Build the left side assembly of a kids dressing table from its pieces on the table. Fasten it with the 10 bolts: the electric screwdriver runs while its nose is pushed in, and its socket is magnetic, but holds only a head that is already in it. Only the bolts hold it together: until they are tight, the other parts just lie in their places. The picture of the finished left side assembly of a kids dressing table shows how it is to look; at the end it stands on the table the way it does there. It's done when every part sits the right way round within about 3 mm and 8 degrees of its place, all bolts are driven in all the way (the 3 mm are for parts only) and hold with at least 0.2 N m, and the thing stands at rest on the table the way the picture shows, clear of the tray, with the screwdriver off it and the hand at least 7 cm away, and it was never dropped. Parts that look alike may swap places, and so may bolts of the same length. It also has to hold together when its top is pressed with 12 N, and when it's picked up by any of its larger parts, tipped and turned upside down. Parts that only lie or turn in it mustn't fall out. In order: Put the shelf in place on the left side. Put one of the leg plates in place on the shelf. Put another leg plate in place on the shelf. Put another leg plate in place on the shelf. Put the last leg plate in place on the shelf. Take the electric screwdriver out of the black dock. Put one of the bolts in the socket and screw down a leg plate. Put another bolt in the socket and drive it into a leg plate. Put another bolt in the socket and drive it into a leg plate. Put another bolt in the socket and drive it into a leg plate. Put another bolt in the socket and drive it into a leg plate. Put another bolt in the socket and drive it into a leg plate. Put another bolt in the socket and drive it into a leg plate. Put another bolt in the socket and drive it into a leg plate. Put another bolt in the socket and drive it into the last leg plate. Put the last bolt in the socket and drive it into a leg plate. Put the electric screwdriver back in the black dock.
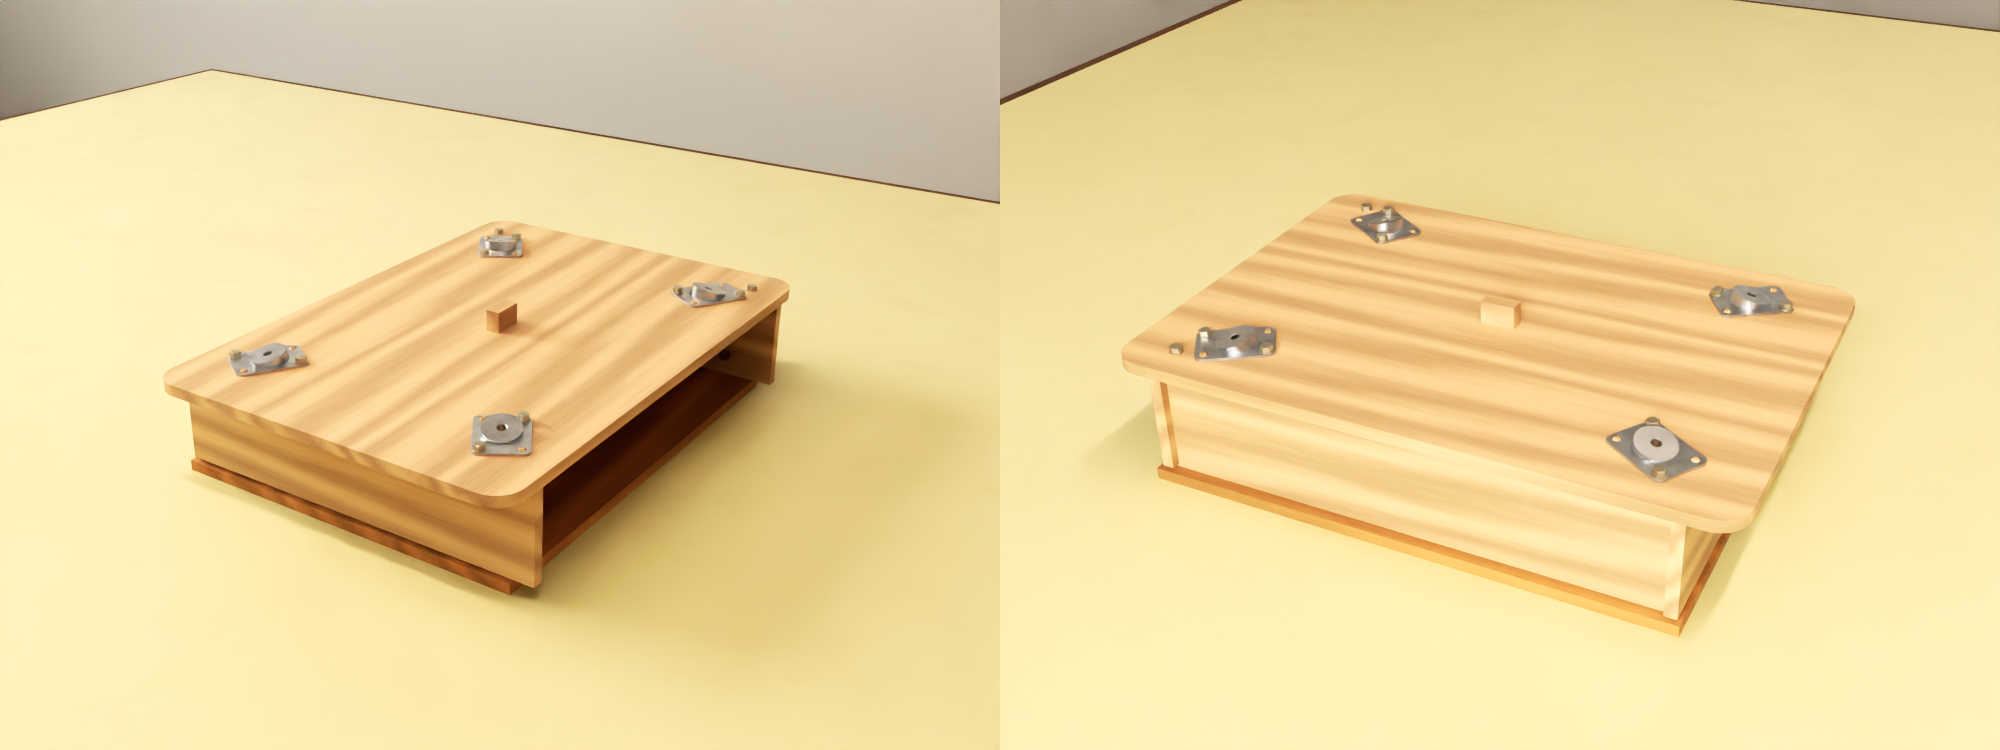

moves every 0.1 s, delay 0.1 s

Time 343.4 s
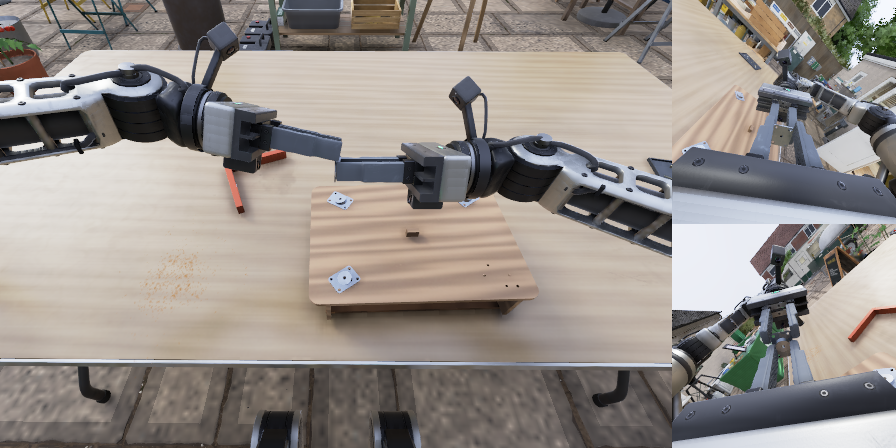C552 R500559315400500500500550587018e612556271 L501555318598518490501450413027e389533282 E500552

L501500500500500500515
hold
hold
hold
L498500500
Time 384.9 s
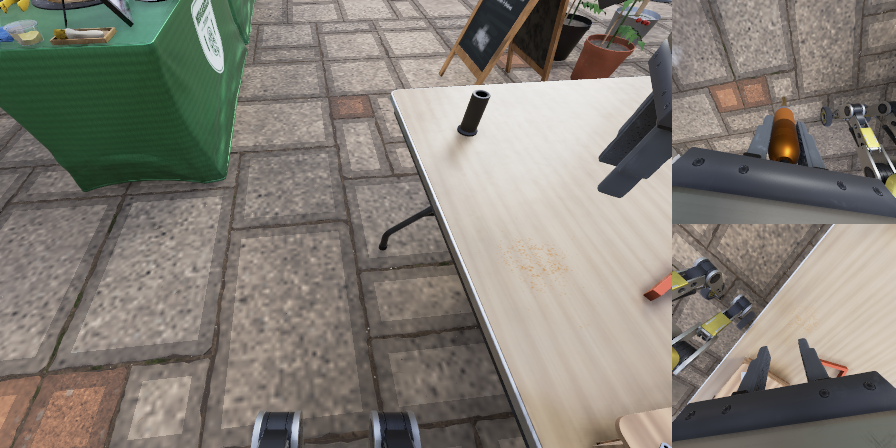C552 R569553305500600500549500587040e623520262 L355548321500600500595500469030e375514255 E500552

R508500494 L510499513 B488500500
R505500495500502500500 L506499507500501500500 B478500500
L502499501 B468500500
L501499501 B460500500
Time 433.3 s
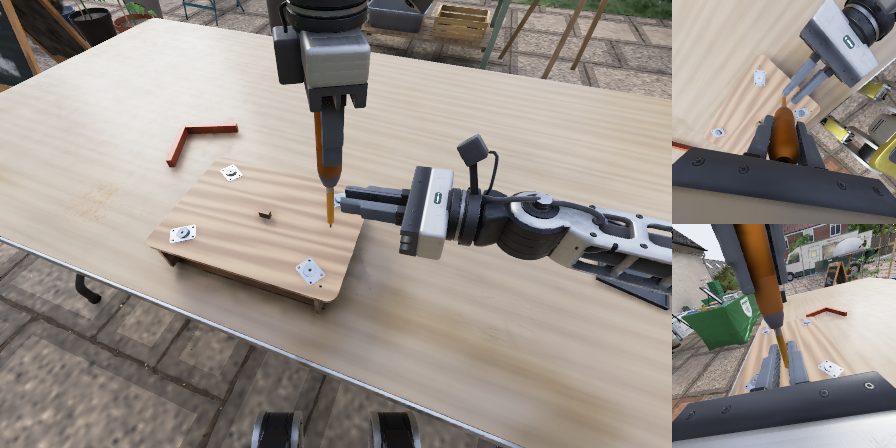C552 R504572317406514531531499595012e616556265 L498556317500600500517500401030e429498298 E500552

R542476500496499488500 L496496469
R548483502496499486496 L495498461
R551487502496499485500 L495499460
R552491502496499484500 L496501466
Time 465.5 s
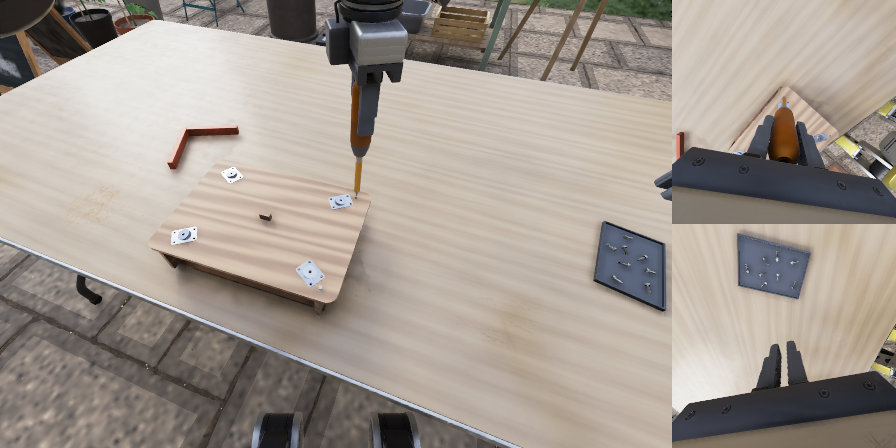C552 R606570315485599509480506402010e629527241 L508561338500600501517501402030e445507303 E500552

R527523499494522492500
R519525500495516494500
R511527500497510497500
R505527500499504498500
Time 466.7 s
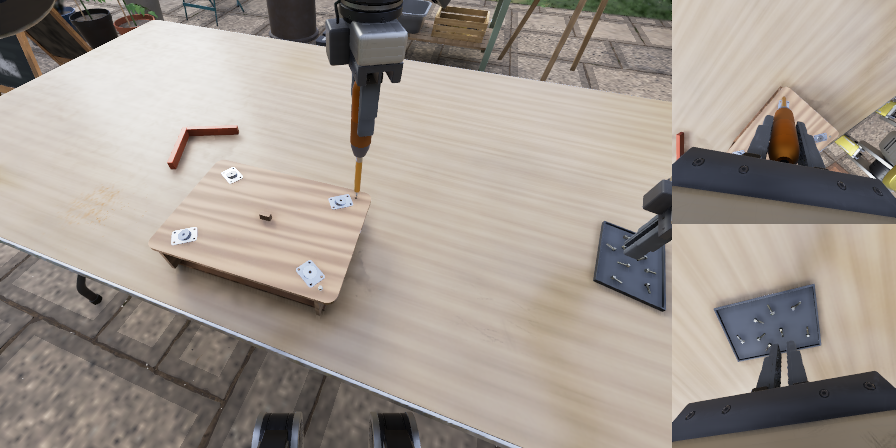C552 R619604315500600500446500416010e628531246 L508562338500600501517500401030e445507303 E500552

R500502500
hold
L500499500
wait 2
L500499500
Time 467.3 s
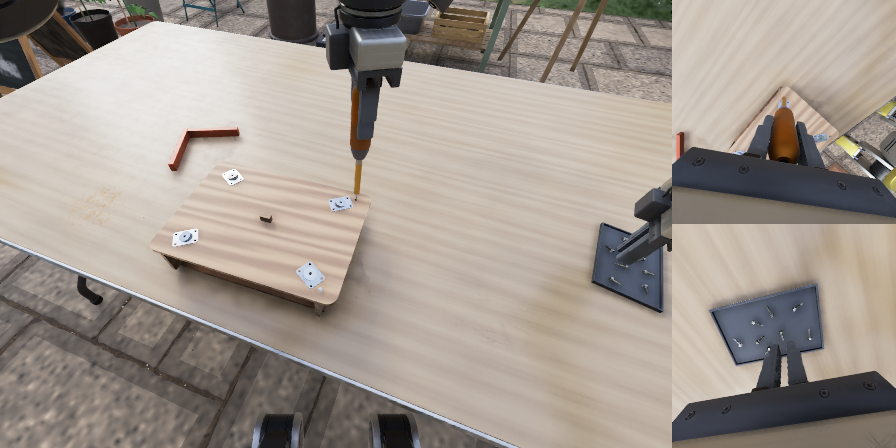C552 R619607315500600500446500416010e628532247 L508562338500600501517501402030e445508303 E500552

R500499500 L500498500
Re501507498 Le501504499
Re501512497
Re501513497 L500500500
R500500500 L500499500
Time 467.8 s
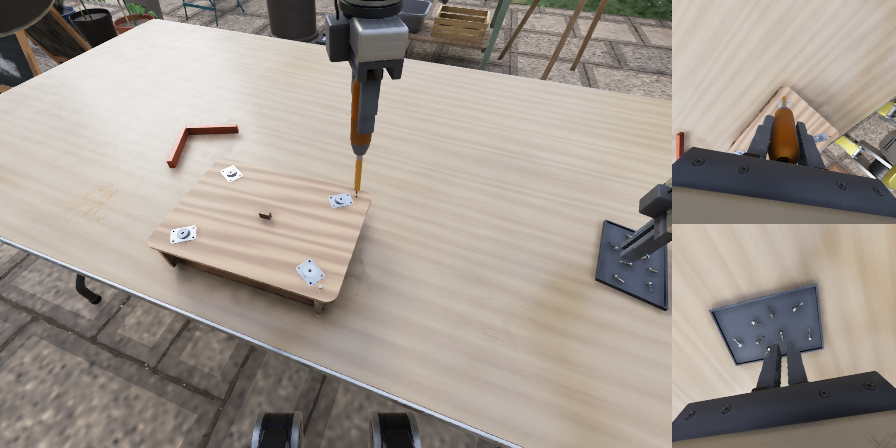C552 R619603315500600500446500416010e628532245 L508558338500600500517500402030e446507303 E500552

hold
hold
hold
hold
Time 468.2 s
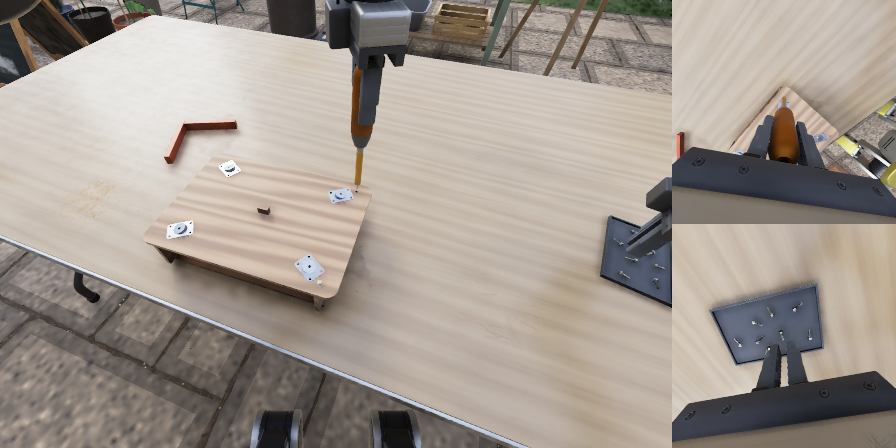C552 R619602315500600500446500416010e628531245 L508557338500600501517501402030e446506303 E500552

hold
hold
hold
hold
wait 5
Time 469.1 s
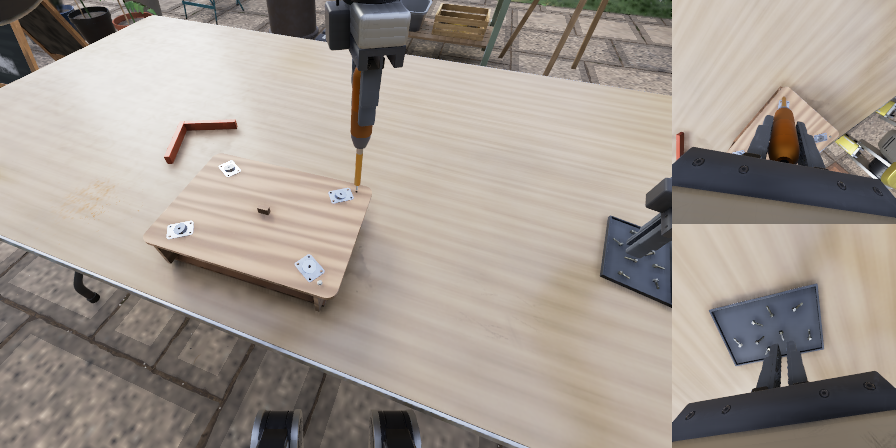C552 R619602315500600500446500416010e629531245 L508557338500600501517500402030e446506303 E500552

hold
hold
hold
hold
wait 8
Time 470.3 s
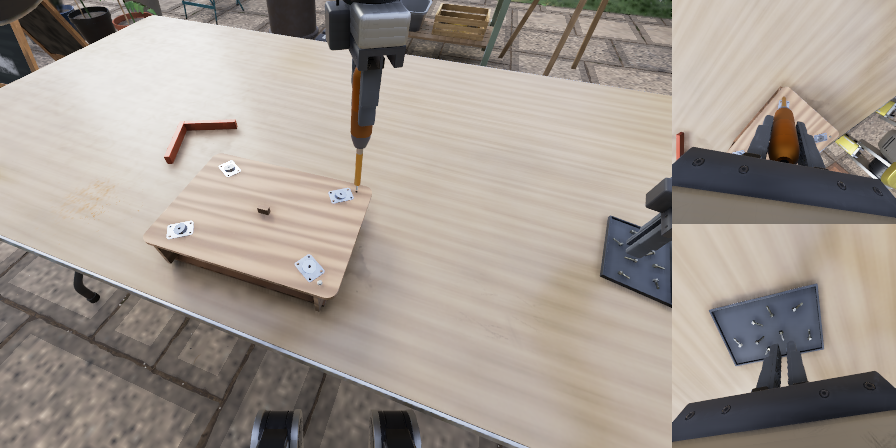C552 R619602315500600500446500416010e629531245 L508557338500600501517501402030e446506303 E500552

hold
hold
hold
hold
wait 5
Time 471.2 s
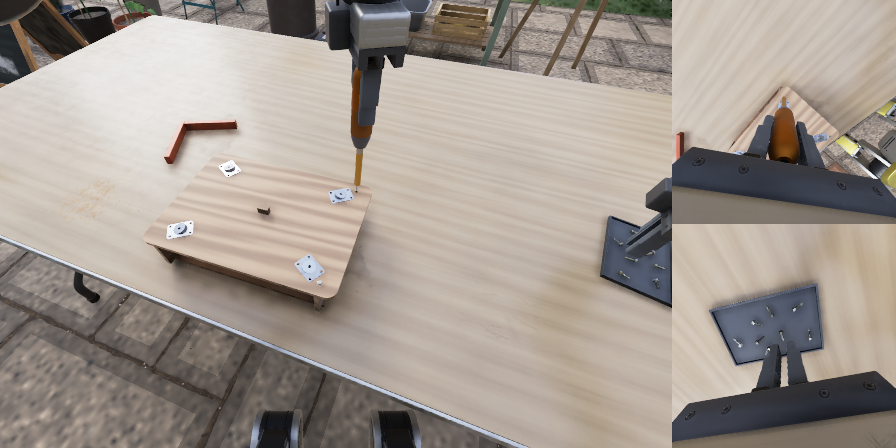C552 R619602315500600500446500416010e629531245 L508557338500600501517501402030e446506303 E500552

hold
hold
hold
hold
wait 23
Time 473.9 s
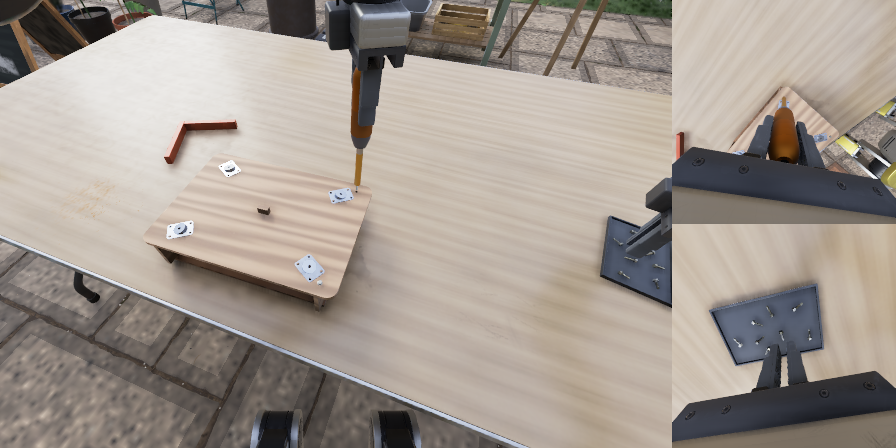C552 R619602315500600500446500416010e629531245 L508557338500600501517501402030e446506303 E500552

hold
hold
hold
hold
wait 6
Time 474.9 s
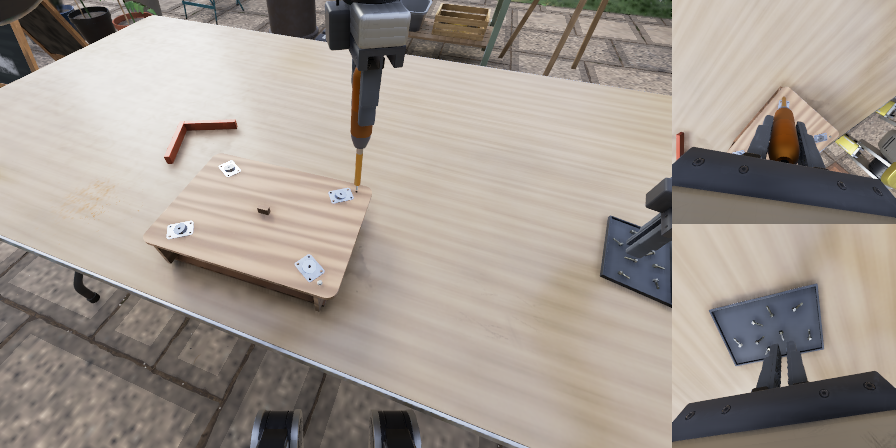C552 R619602315500600500446500416010e629531245 L508557338500600501517501402030e446506303 E500552

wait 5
R501501500
R502507499 L500501500
R503511499500501500500 L500503500
R502511499 L500503500
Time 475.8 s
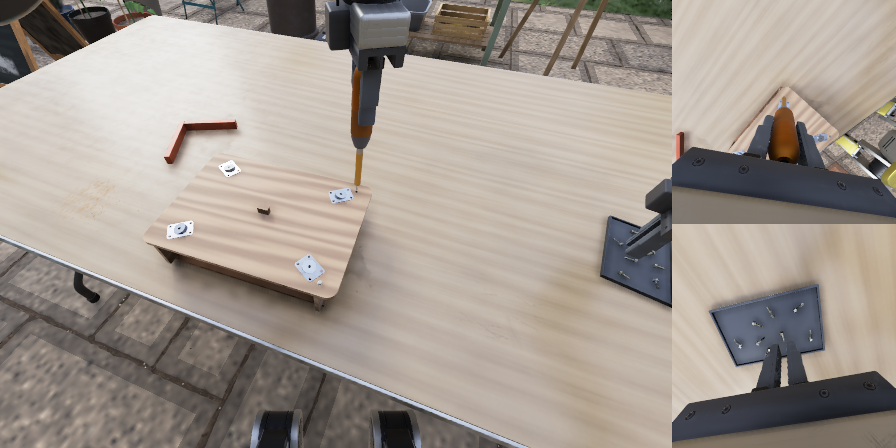C552 R620604315500600500446500416010e628531246 L508558338500600501517501402030e446506303 E500552

R500508500 L500502500
R500507500 L500501501
R500506500 L500500502
R500504500 L499499500
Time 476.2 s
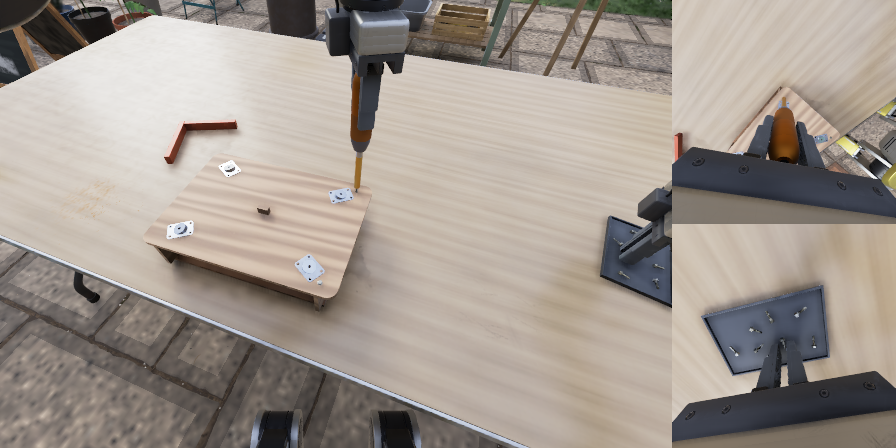C552 R620607315500600500445500417010e628532246 L508559338500600500517500402030e446506303 E500552

R500501500500500500496 L498499498
L499499498
R501501501500500500497 L501499498
R500501500 L503499500
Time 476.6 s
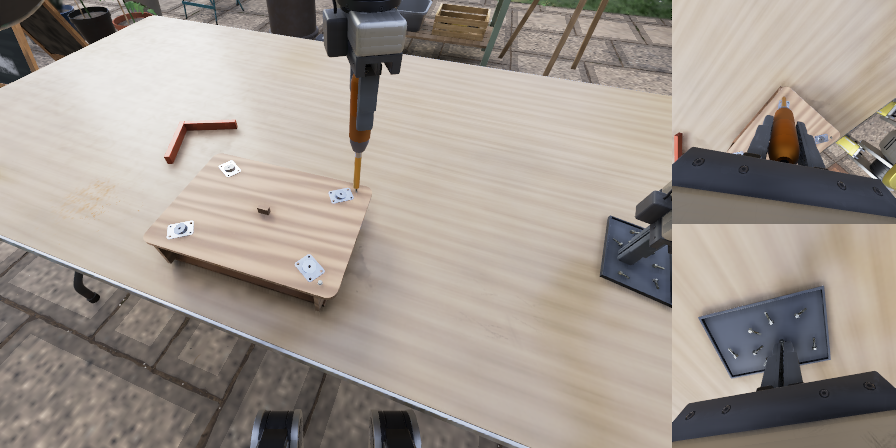C552 R620608315500600500445500416003e628532246 L508559338501600501517501402030e445506303 E500552

L503499502
L500499502
L498500502
L498500499
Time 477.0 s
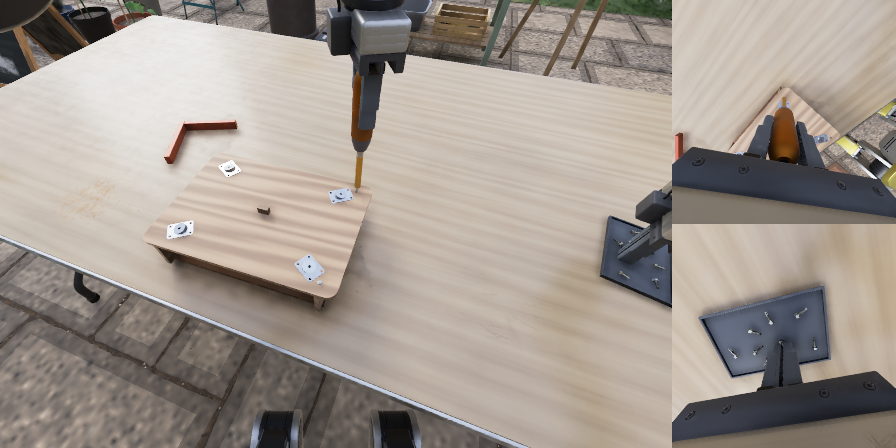C552 R620608315500600500445500416002e628532247 L509559339500600500517500402030e446506303 E500552

L499499497
L501499498
L503499500
L502500502
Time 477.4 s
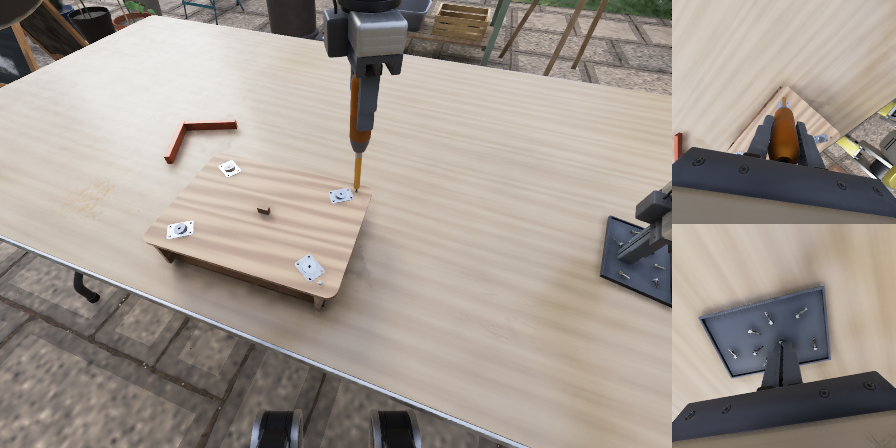C552 R620608315500600500445500416002e628532246 L508559338500600501517501402030e445506303 E500552

L501500503
L499500501
L498499499
L499500499
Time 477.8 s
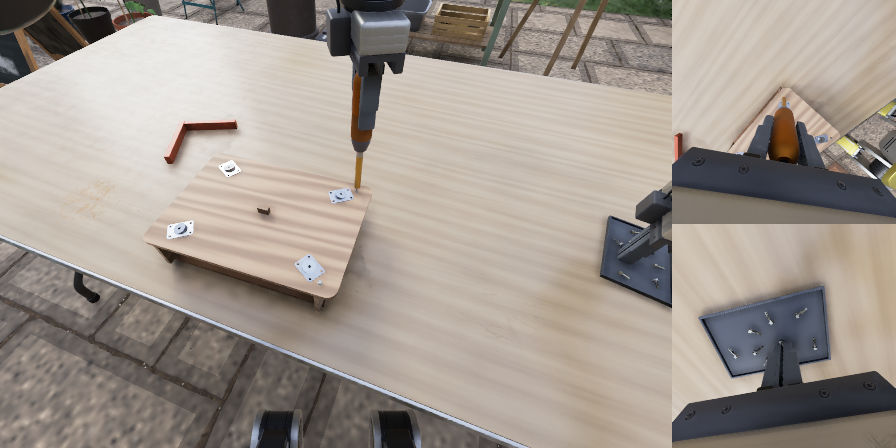C552 R620608315500600500445500416002e628532246 L508559339500600500517500402030e446507303 E500552

hold
hold
L500500500
hold
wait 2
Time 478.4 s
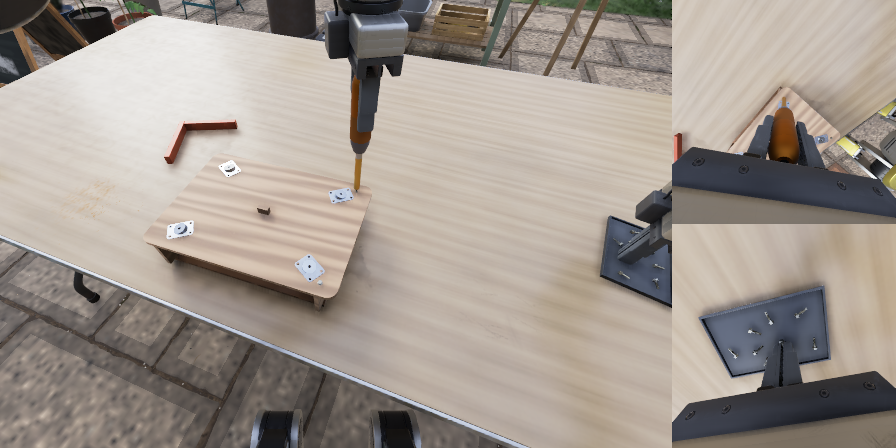C552 R620608315500600500445500416002e628532246 L508559338500600501517500402030e445507303 E500552

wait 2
L500502500
L500505500
L500506500
L500507500
hold
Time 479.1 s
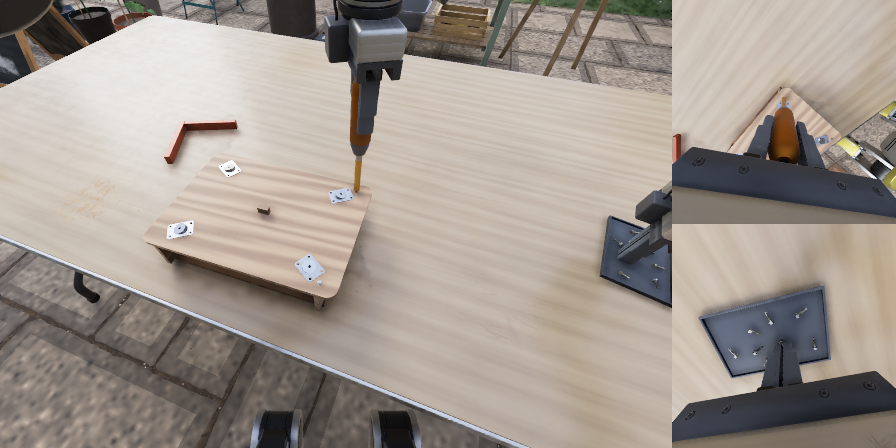C552 R620608315500600500445500416002e628532247 L508561338500600501517501402030e445507304 E500552

hold
hold
L500505500
hold
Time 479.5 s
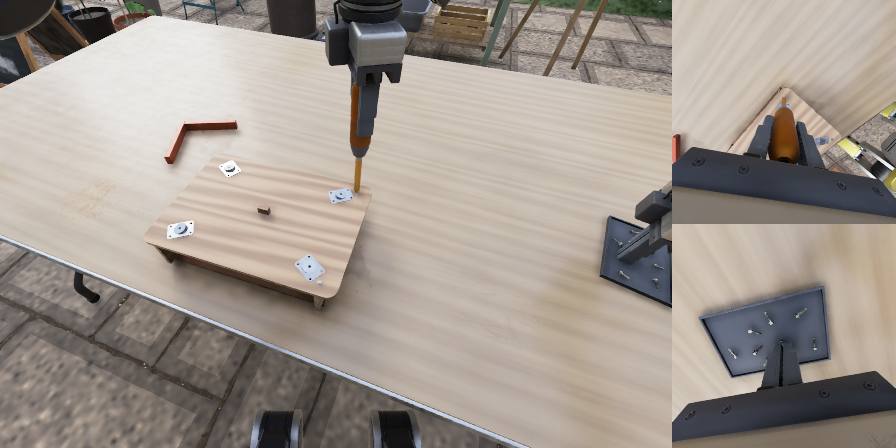C552 R620608315500600500445500416002e628532247 L508561338500600501517501402030e445507304 E500552

L500507500
L500508500
L500508500
hold
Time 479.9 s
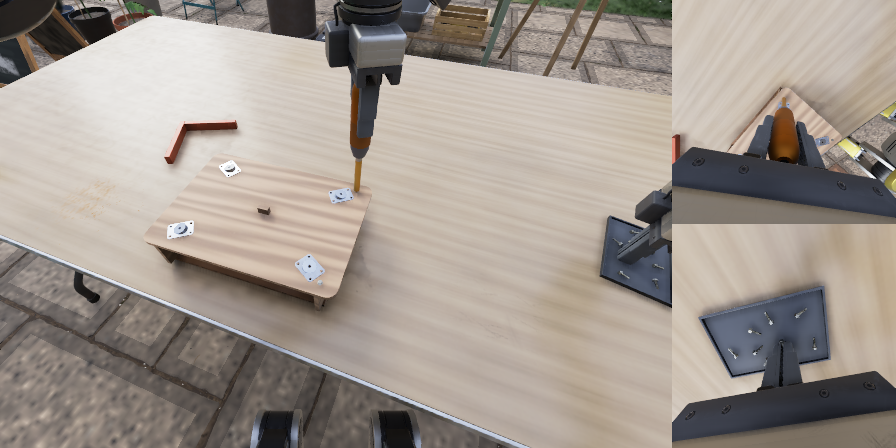C552 R620608315500600500445500416002e628532247 L508561338500600501517501402030e445508304 E500552

L500508501
L500509501
hold
R500492501500499500500
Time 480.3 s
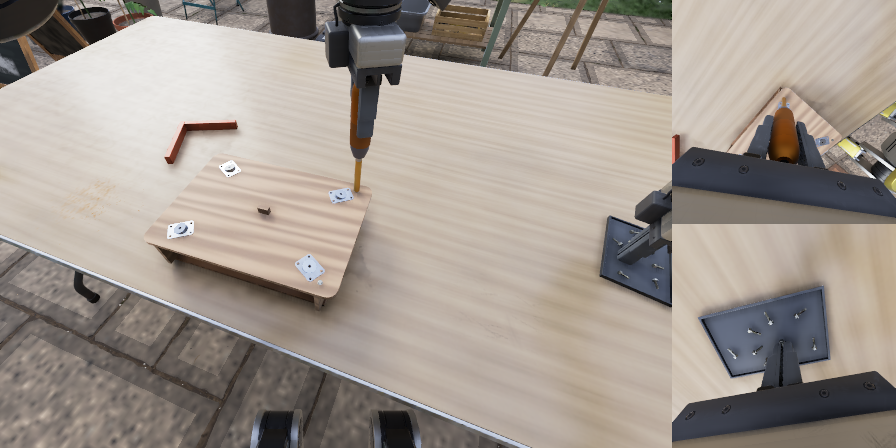C552 R620608315500600500445500416002e628532247 L508562339500600501517501402030e445508304 E500552

R498481501501498501500
R488474502503490503500
R475473502505480506500
R466474502507474508500
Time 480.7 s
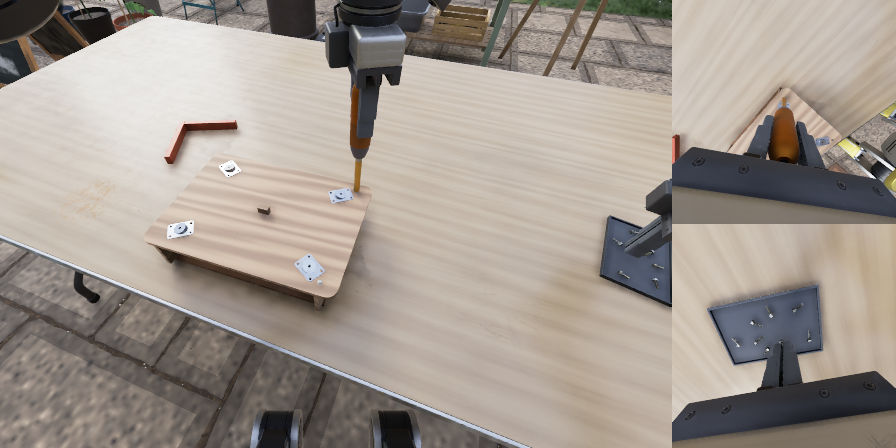C552 R618601315498600503451501413002e629531244 L508562339500600501517501402030e445508304 E500552

R463475502508471509500 L500509500
R462476502508470509500
R462476502508470509500
R462479502509471508500
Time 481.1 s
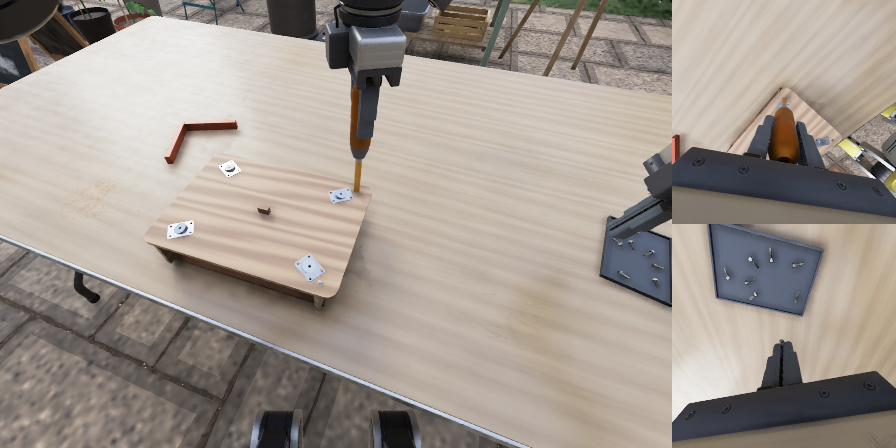C552 R602590316483598510491509401002e629529241 L508562338500600501517501402030e445508304 E500552

R461483502511471508500
R461488502513471508500
R463492502514472507500
R463495502515473506500 L500509500
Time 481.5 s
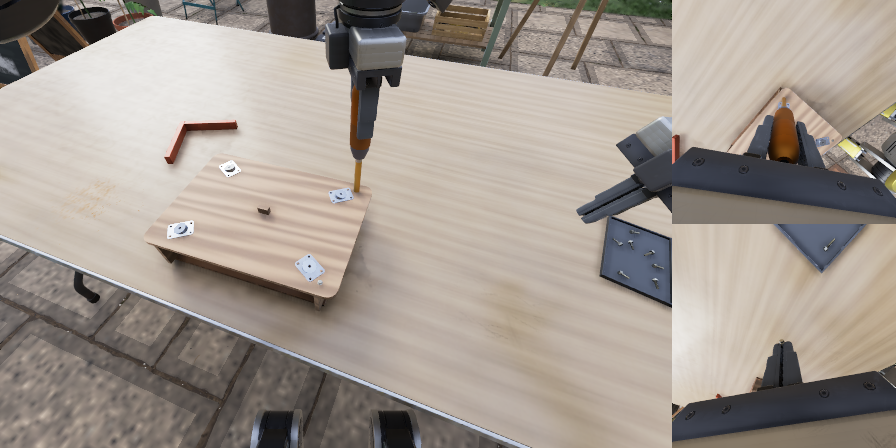C552 R585582316466593515533526409002e629529241 L508562338500600501517501402030e445508304 E500552

R463498502516473506500
R462500501517474506500
R462500501518474506500
R463499501519475505500
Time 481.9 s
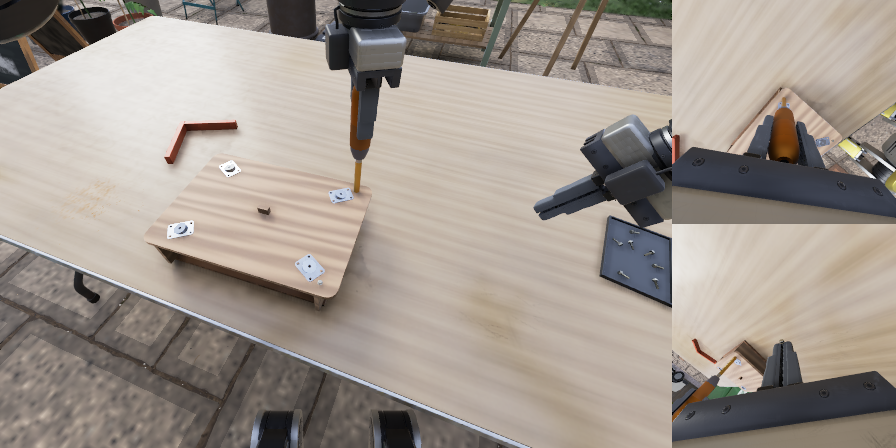C552 R566580317449584520564552444002e629530243 L508562338500600501517501402030e445508304 E500552

R464498502521476504500
R463498502522477504500
R463498502523478504500e498501511 L500509501
R463498502524479504500 Le499507502
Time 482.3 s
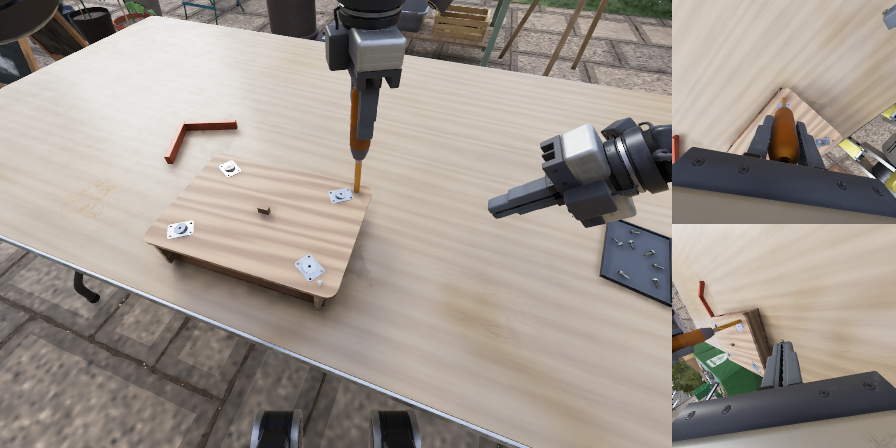C552 R552580317438574524573566483002e628531246 L508562338500600501517501402030e445508304 E500552

R464498502525479503500
R464499501525480503500
R464499502525481503500e494506518
R463502501526483503500
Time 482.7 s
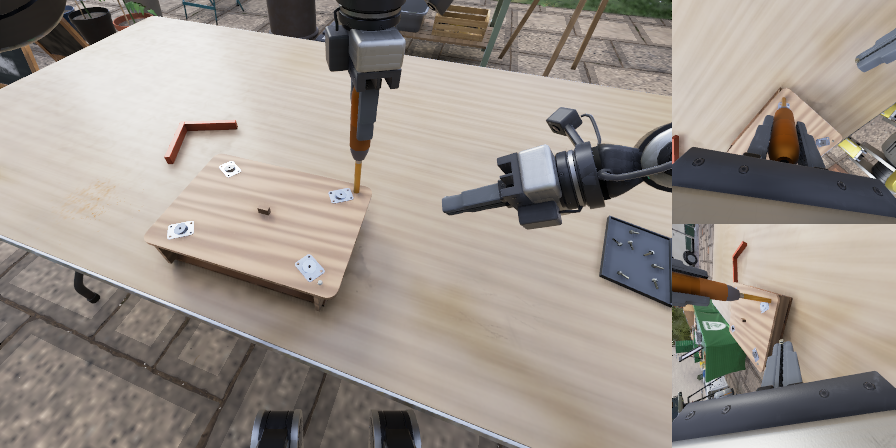C552 R536579318426561528567567532002e627534253 L508563339500600501517501402030e445509304 E500552

R463504502528484502500
R464507501529485502500 L500509500
R464508501529487502500e488516522
R464508501529488502500
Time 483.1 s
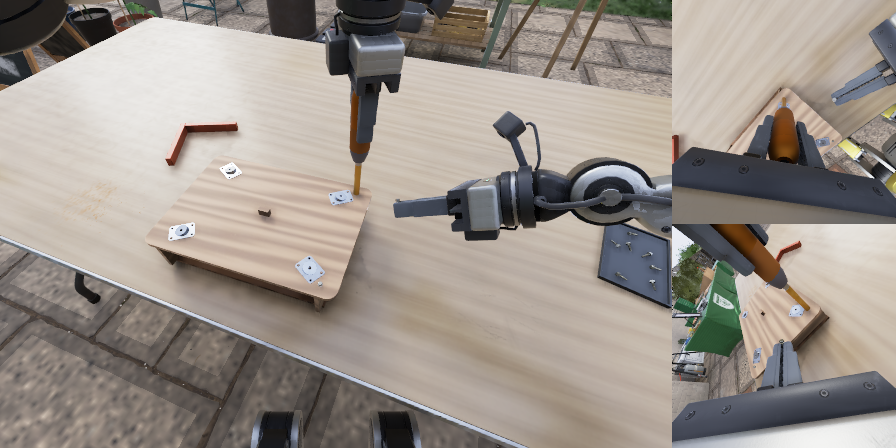C552 R519581318417546530552546572002e623540261 L508564339500600501518501402030e445510304 E500552

R465508501529488501500
R469509501526489501500e483525517
R473510501521491502500e484532509
R481511502513495501500
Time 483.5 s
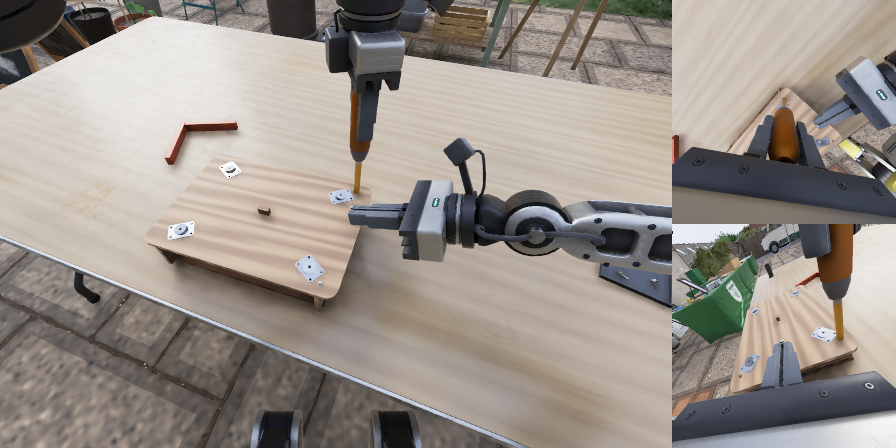C552 R504584318410531531536511593002e616549271 L508563339500600501517501402030e445509304 E500552

R489513502506498500500 L500508500
R494513502502499500500
R496513501
R499509502
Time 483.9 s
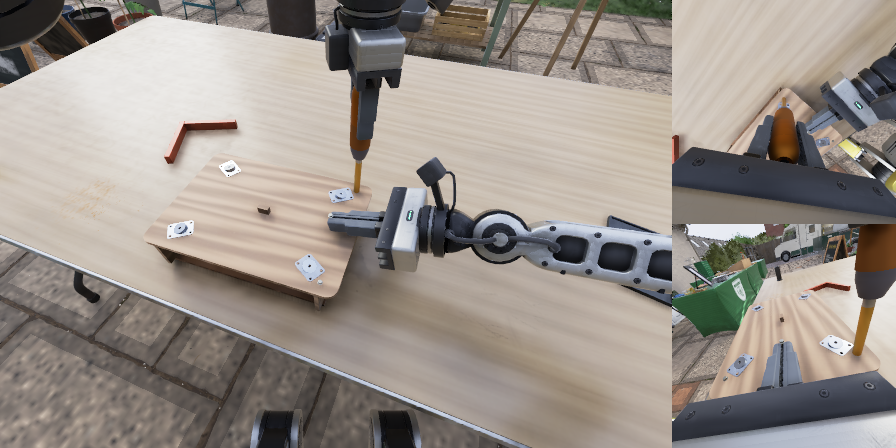C552 R498589319408526530531500595002e611560271 L508562338500600501517501402030e445509304 E500552

R500504501
hold
hold
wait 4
L500505501
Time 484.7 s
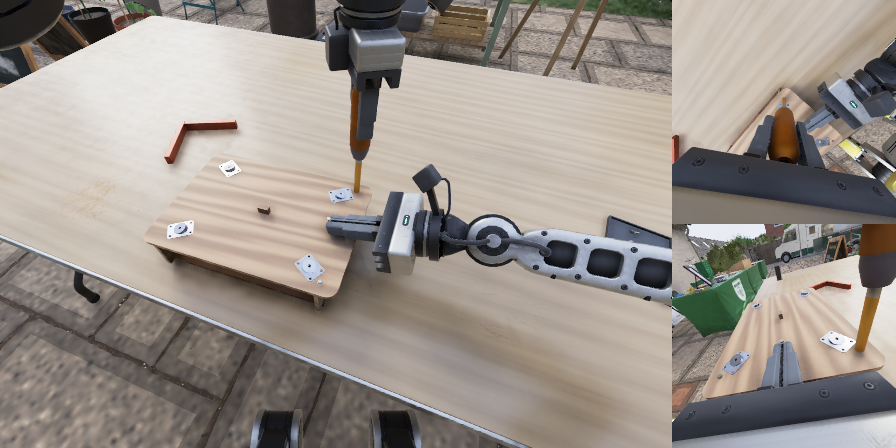C552 R497591319408525530531500595002e610561270 L508562338500600501517501402030e445509304 E500552

L500502501
L500499500
L500497500
L500496500
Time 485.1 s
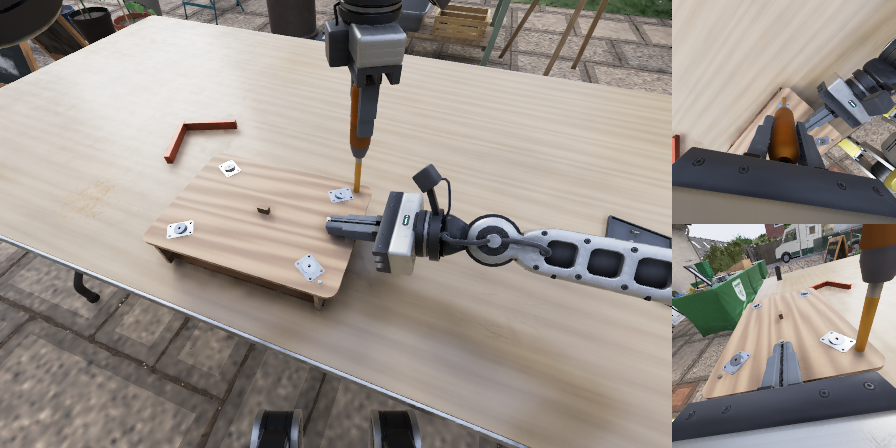C552 R497590319408525530531500595002e610561270 L508561338500600501517501402030e445508304 E500552

R500499500500500500500 L500491500
R501493500501500501500 L500481500
R500490500501500504500 L499476498
R499493499502500508500 L497478493
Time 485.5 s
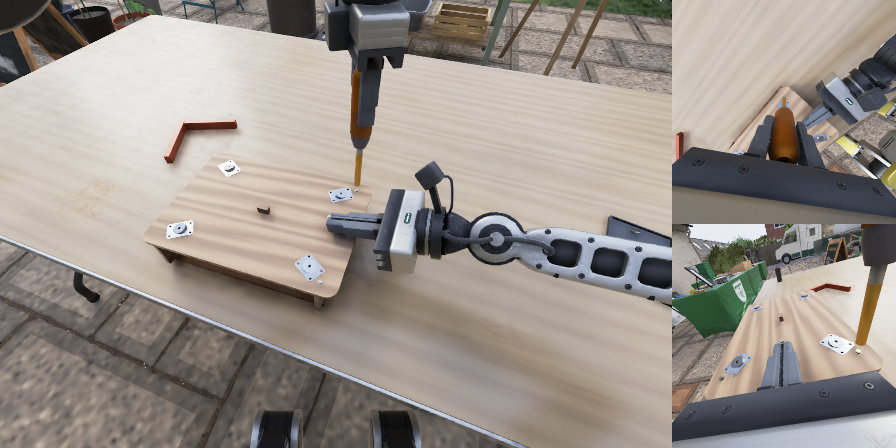C552 R497588319407523530531500595002e610563268 L508555338500600501517501402030e445506303 E500552

R500498500503500510500 L494480488
R501500500503500507500 L488487477
L482495467
L480499465
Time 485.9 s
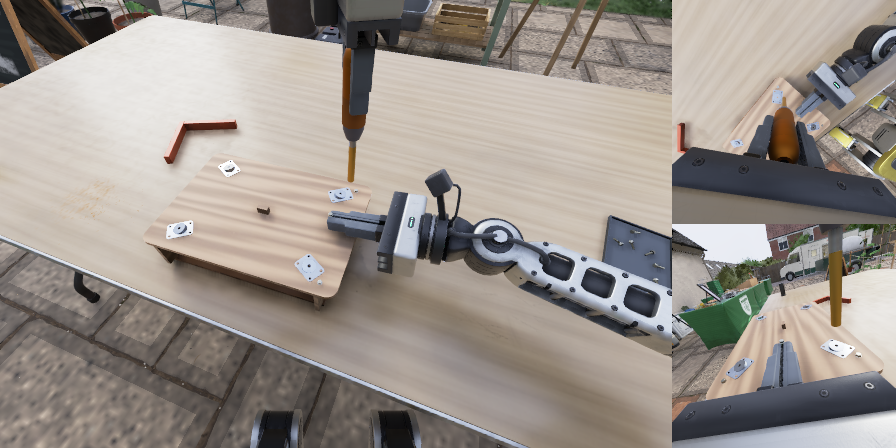C552 R497588319406512531531500595002e607574259 L504549330500600501517501402030e440502302 E500552

L483499469
L489501479
L494503488
hold
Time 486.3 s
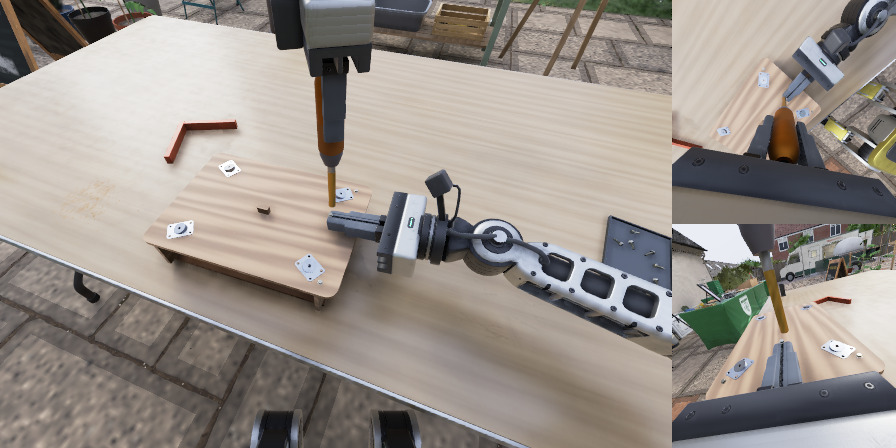C552 R497588319406512531531500595002e607575259 L498550319500600501517501401030e429501299 E500552

hold
L500500500
hold
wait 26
L500502499
